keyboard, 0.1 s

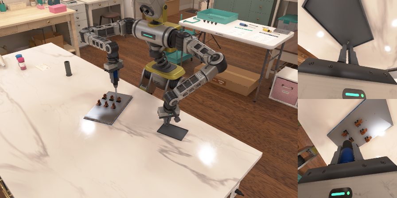R -208 753 1376, 1 100 -2, -71 0 -71, 31. L 98 893 1138, -6 95 30, -98 0 -22, 8. Base. Camera 1683, 0 54 84, 100 0 0

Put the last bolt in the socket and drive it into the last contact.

R> r5 x31 L> d1 f3 z10
